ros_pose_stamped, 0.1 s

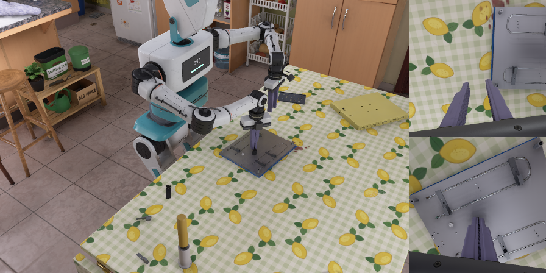R 428 38 39, -1 0 -100, 65 76 -1, 1. L 400 264 118, 0 0 -100, 0 -100 0, 34. Base. Camera 1045 -1211 1153, -46 65 -61, 82 57 -2
right_pose: {position: {x: 0.4278, y: 0.0384, z: 0.0386}, orientation: {x: -0.348, y: -0.937, z: 0.003, w: 0.006}}
right_gripper: {position: 0.0008}
left_pose: {position: {x: 0.4000, y: 0.2639, z: 0.1181}, orientation: {x: 1.000, y: 0.002, z: 0.001, w: 0.001}}
left_gripper: {position: 0.0338}
base: {forward: 0.0000, left: 0.0000, turn_left: 0.000}

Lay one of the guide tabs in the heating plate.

right_pose: {position: {x: 0.4282, y: 0.0387, z: 0.0370}, orientation: {x: -0.346, y: -0.938, z: 0.000, w: 0.005}}
right_gripper: {position: 0.0000}
left_pose: {position: {x: 0.3999, y: 0.2629, z: 0.1180}, orientation: {x: 1.000, y: 0.002, z: 0.000, w: 0.000}}
base: {forward: -0.0001, left: 0.0000, turn_left: 0.000}
